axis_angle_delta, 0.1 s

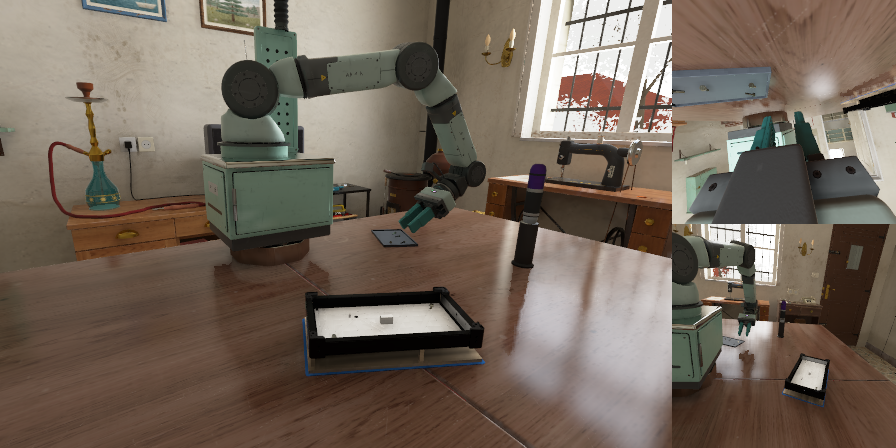R 156 323 66, -11 -81 -58, 99 -14 1, 30. Camera 793 -322 307, -81 53 -27, 54 84 2

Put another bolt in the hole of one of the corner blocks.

position: -2.4 1.9 -1.7; rotation: -0.95 0.15 0.26 5.9
